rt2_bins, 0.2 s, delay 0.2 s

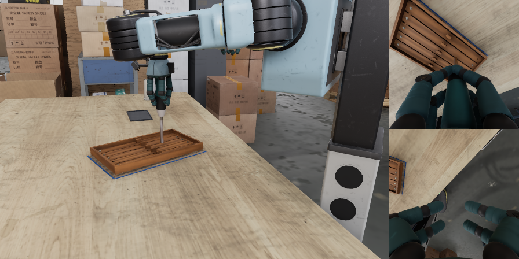R 395 -341 278, 0 0 -100, 1 -100 0, 30, tips 19 -23 109, 19 23 109, -19 23 109, -19 -23 109. L 463 35 163, -4 1 -100, 24 -97 -2, 0, tips 22 3 129, 19 -8 132, -19 1 128, -19 10 133. Base. Camera -132 851 411, 47 -82 -32, -86 -50 2

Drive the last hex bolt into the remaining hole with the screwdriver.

0 128 128 128 128 128 128 186 128 128 128 128 128 128 128 128 128 128 128 128 127 127 129 129 129 184 255 128 128 128 128 128 128 128 128 128 128 128 128 128 128 128
